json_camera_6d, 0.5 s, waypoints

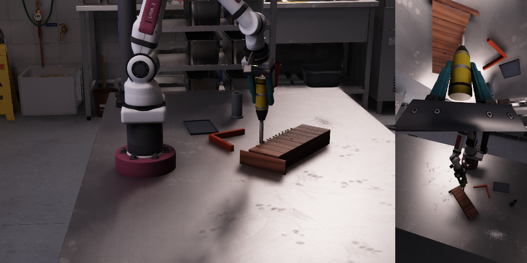R 185 -91 1744, 17 78 60, -89 -13 43, 37. Camera 621, -1 -95 -30
{"arm": {"position": [0.185, -0.091, 1.744], "rotation": [-0.415, 0.610, -0.675, -0.893, -0.133, 0.430], "gripper": 0.037}}

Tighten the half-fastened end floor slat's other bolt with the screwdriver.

{"arm": {"position": [0.185, -0.089, 1.745], "rotation": [-0.415, 0.609, -0.676, -0.893, -0.130, 0.430], "gripper": 0.027}}
